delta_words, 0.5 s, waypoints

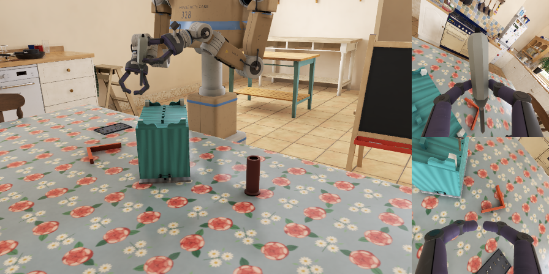R -301 290 1345, -14 83 -53, -96 -24 -12, 8, tips 0 -13 130, 0 12 130. L -211 120 1166, -81 29 -51, -57 -58 58, 23, tips 0 20 145, 0 -19 146. Base. Camera 494, 0 33 94, 100 1 0

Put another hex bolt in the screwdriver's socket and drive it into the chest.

R left 49 down 67 away 81 tipaway 13 cw 1 tipright 4 open 1t500500500i500500500 L left 7 away 14 tipnear 15 cw 6 tipright 3 close 15t500475489i500540477 B500500500
